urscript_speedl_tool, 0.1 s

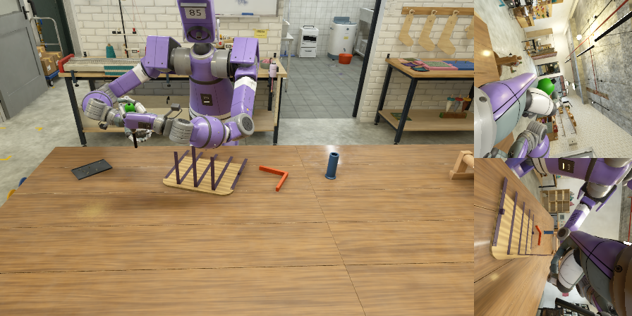R -344 587 1123, 53 59 -61, 82 -18 55, 0, tips 17 39 106, 19 51 108, 7 45 64, -10 43 56. L -371 387 1034, -60 -42 68, 78 -13 61, 0, tips 35 -64 103, 20 -38 68, 5 -37 67, -10 -34 61. Base. Camera 1547, 1 50 86, 100 -2 0

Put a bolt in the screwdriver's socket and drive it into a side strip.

speedl(in_tool([-0.002, -0.018, -0.028, -0.54, 0.01, -0.18]), a=5) # right
rq_move(255) # right
set_thumb([0.000, 0.000, 0.000]) # right
set_index([0.000, 0.000, 0.000]) # right
set_middle([0.000, 0.000, 0.000]) # right
set_ring([0.000, 0.000, 0.000]) # right
speedl(in_tool([0.000, 0.000, 0.000, 0.00, 0.00, 0.00]), a=5) # left
rq_move(255) # left
set_thumb([0.000, 0.000, 0.000]) # left
set_index([0.000, 0.000, 0.000]) # left
set_middle([0.000, 0.000, 0.000]) # left
set_ring([0.000, 0.000, 0.000]) # left
set_base([0.000, 0.000, 0.00])
